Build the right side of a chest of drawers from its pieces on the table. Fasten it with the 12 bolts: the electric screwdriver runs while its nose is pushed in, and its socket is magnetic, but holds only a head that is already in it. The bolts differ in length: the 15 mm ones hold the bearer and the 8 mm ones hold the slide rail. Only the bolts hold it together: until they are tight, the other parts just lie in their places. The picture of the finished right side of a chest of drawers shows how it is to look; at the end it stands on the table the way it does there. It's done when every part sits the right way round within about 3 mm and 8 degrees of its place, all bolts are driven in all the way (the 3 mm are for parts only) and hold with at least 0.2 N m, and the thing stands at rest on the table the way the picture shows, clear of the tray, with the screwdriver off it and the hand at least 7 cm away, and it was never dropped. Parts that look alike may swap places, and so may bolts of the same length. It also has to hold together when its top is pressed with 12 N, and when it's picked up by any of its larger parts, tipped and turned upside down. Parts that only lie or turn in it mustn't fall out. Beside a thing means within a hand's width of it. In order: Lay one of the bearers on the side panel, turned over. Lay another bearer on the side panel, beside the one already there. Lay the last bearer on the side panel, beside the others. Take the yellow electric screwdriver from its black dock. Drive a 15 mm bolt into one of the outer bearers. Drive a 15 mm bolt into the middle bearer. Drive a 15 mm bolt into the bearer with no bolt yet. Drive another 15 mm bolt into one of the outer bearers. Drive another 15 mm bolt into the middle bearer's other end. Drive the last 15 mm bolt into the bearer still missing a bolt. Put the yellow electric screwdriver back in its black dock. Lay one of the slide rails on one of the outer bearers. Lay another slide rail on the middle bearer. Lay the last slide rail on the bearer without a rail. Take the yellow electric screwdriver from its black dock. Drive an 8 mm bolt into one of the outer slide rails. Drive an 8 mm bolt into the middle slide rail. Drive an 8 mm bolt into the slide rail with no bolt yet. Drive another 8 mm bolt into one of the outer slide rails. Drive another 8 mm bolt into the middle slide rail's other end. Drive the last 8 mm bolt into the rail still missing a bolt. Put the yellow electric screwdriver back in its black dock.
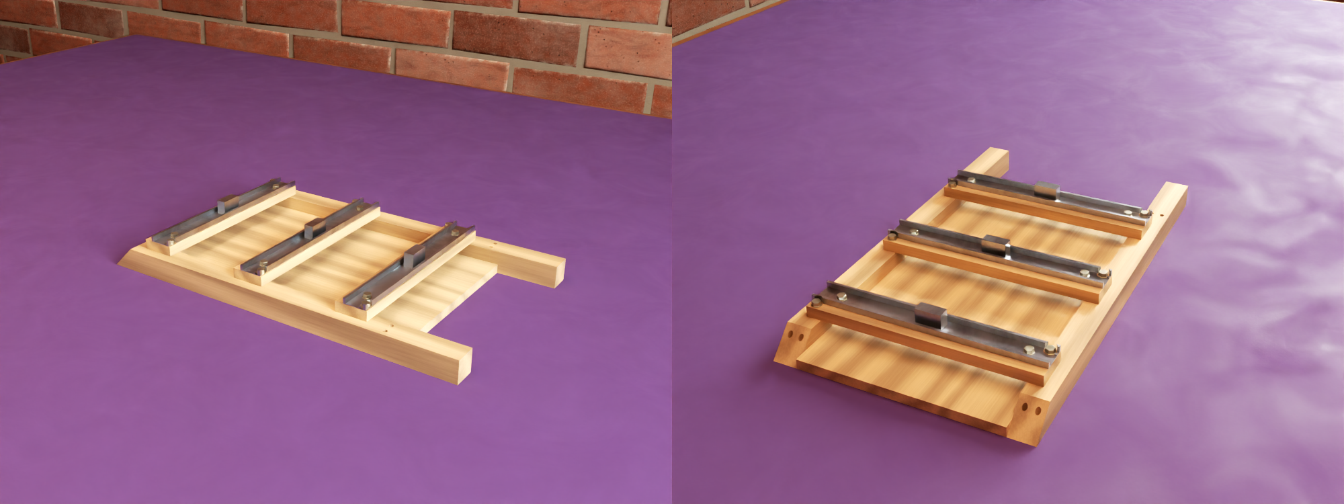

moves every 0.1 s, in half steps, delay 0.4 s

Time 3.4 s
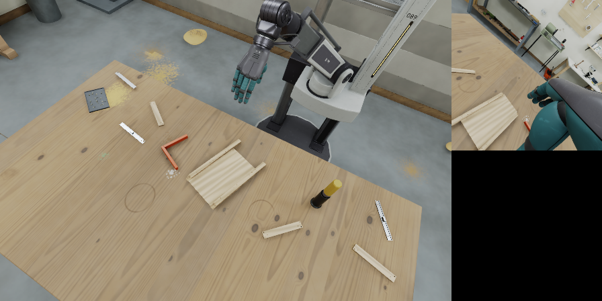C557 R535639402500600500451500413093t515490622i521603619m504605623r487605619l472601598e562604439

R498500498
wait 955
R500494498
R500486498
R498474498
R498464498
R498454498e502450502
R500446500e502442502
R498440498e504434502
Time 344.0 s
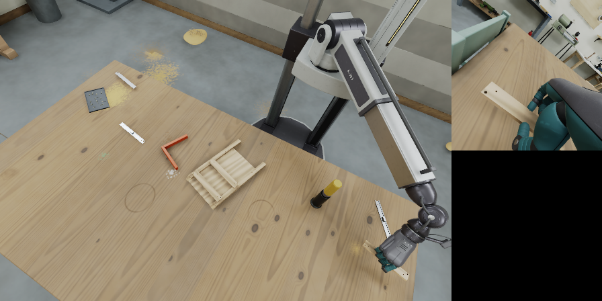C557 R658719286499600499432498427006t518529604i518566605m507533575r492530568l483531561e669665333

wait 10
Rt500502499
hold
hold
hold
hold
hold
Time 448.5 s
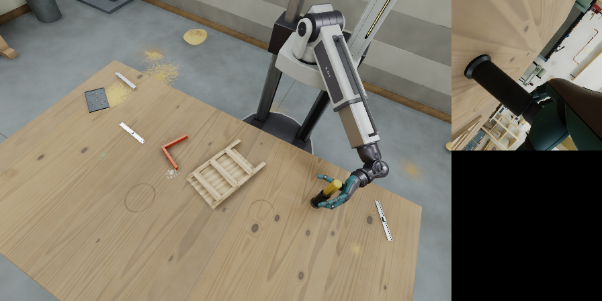C557 R606706344402510517485512402093t515490622i521603619m504605623r488606619l472601598e651684384

hold
R498500498
hold
hold
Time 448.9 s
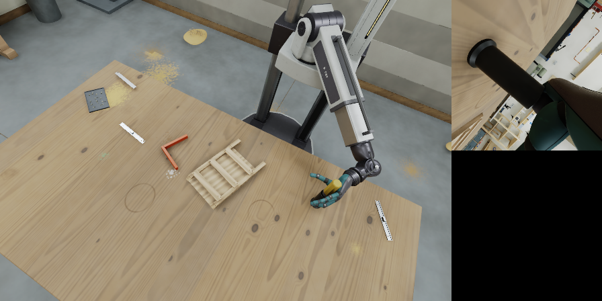C557 R602707345402510517485512402093t515490622i521603619m504605623r488606619l472601598e648684385

hold
Rt500501500i500498501
Rt504512502i501479503m500489501r500497501
Rt512536500i500448493m500463497r500477503l500489505
Rt517560489i499436467m501435474r502438488l503464506
Rt513557483i498453457m501438457r504427458l507437487
Rt508540481i498478465m501461457r502447447l508440465
Rt502518489i499494480l505464462
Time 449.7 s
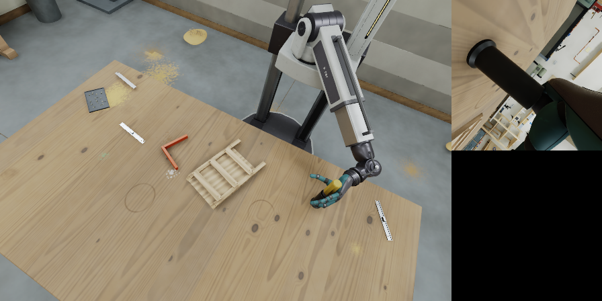C557 R602707345402510517485512402069t519502624i522580622m504592624r488600621l472599600e648685385

Rt501510493i499496490m500496487r501497487l503488478
Rt499507495i500497492m500499495r501499496l502497489
Rt499507495i500497491m500499496r501499495
Rt499506496i500496490m500499496r501499494l502498492
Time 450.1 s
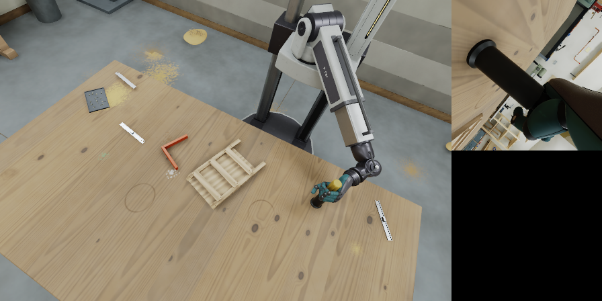C557 R602707345402510517484512402000t535555609i519535585m505530579r491526575l479531577e648684385

Ri500497490m500499495r501499493l503499491
Rt499503499i500497490r500500493l504499490
Rt498503499i500497490m500500496r500500493l504499489
Rt498504498i500497489m500500496r500500493l504499488
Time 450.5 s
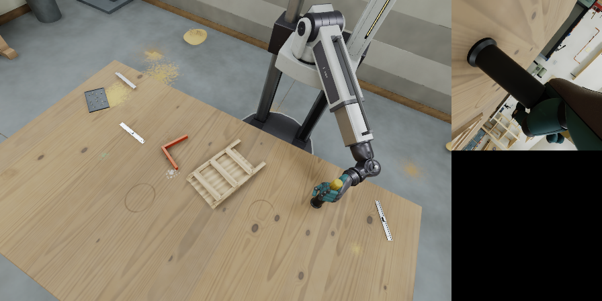C557 R601707345402510517485512402000t536560604i519534580m505529576r492526573l480530573e648685385

Rt498504497i500497488r500501492l504499487
Rt498505497r500501492l503499486
Rt498505497i500498487r500501491l504499485
Rt498505497
